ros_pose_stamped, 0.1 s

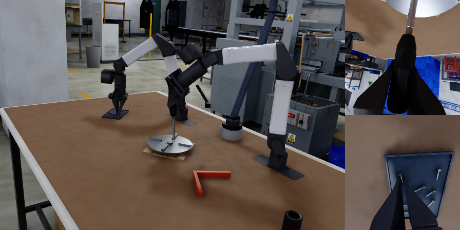R 340 -467 18, -1 -1 -100, 80 -60 0, 7. L 325 -36 184, 46 -57 -68, 78 63 0, 29. Camera 1032 922 531, -57 -76 -31, -81 58 6
right_pose: {position: {x: 0.3396, y: -0.4674, z: 0.0183}, orientation: {x: 0.894, y: 0.448, z: -0.004, w: 0.002}}
right_gripper: {position: 0.0073}
left_pose: {position: {x: 0.3252, y: -0.0364, z: 0.1845}, orientation: {x: 0.394, y: 0.828, z: -0.171, w: 0.361}}
left_gripper: {position: 0.0286}

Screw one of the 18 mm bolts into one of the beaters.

right_pose: {position: {x: 0.3406, y: -0.4684, z: 0.0153}, orientation: {x: 0.894, y: 0.448, z: -0.005, w: 0.001}}
right_gripper: {position: 0.0078}
left_pose: {position: {x: 0.3255, y: -0.0363, z: 0.1824}, orientation: {x: 0.394, y: 0.827, z: -0.172, w: 0.362}}
left_gripper: {position: 0.0186}
